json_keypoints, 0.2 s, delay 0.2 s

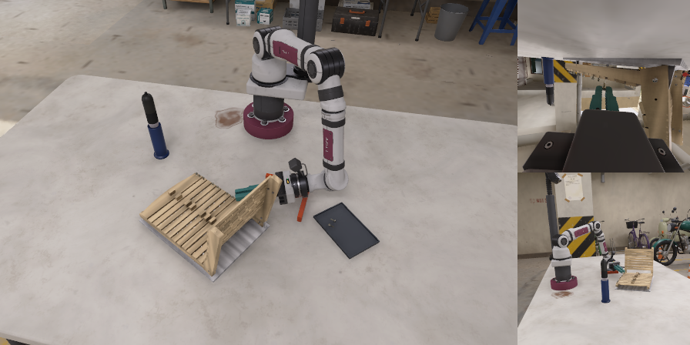R 389 3 60, 28 -95 -17, 96 28 0, 6. Camera 993 191 765, -69 -16 -70, -22 98 -1
{"arm": {"points": [355.8, 116.7, 80.4, 376.2, -0.6, 60.4, 401.5, 6.8, 60.4]}}

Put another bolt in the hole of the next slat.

{"arm": {"points": [355.1, 115.9, 77.9, 375.9, -1.3, 57.6, 400.7, 6.0, 57.6]}}
